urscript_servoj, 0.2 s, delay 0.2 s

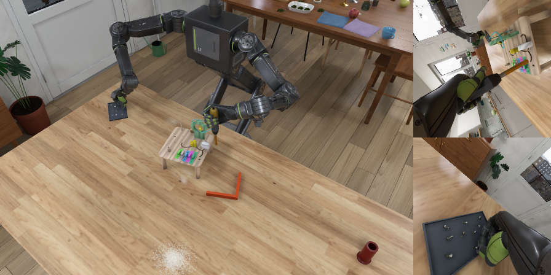R joints 87 42 -115 97 -115 96 -30, 465 -313 761, -1 0 -100, 2 -100 0, 0, tips 18 39 105, 19 53 107, 6 44 69, -10 40 61, -21 40 55. L joints 50 60 -20 81 116 -70 -127, 580 358 1053, 89 -24 -39, 28 96 5, 0, tips 63 -97 79, 21 -42 85, 6 -31 66, -11 -31 64, -28 -40 70. Torso joints 349. Base. Camera 1253 895 1890, -55 -43 -71, -60 80 -2
servoj([1.5254, 0.7330, -2.0032, 1.6967, -2.0152, 1.6681, -0.5318]) # right
rq_move(255) # right
set_thumb([0.018, 0.039, 0.105]) # right
set_index([0.019, 0.053, 0.107]) # right
set_middle([0.006, 0.044, 0.069]) # right
set_ring([-0.010, 0.040, 0.061]) # right
set_little([-0.021, 0.040, 0.055]) # right
servoj([0.8796, 1.0551, -0.3519, 1.4072, 2.0259, -1.2228, -2.2103]) # left
rq_move(255) # left
set_thumb([0.063, -0.097, 0.079]) # left
set_index([0.021, -0.042, 0.085]) # left
set_middle([0.006, -0.031, 0.066]) # left
set_ring([-0.011, -0.031, 0.064]) # left
set_little([-0.028, -0.040, 0.070]) # left
set_torso([0.349])
set_base([0.000, 0.000, 0.0000])

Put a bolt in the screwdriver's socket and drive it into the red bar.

servoj([1.5497, 0.7430, -1.9928, 1.7152, -1.9994, 1.6908, -0.5404]) # right
set_thumb([0.018, 0.040, 0.105]) # right
set_index([0.019, 0.052, 0.106]) # right
set_middle([0.006, 0.044, 0.068]) # right
set_ring([-0.010, 0.041, 0.060]) # right
servoj([0.8839, 1.0560, -0.3540, 1.4067, 2.0256, -1.2275, -2.2062]) # left
set_thumb([0.064, -0.096, 0.080]) # left
set_index([0.021, -0.041, 0.081]) # left
set_middle([0.006, -0.032, 0.063]) # left
set_ring([-0.011, -0.032, 0.061]) # left
set_little([-0.028, -0.041, 0.068]) # left
set_base([0.000, 0.000, -0.0001])
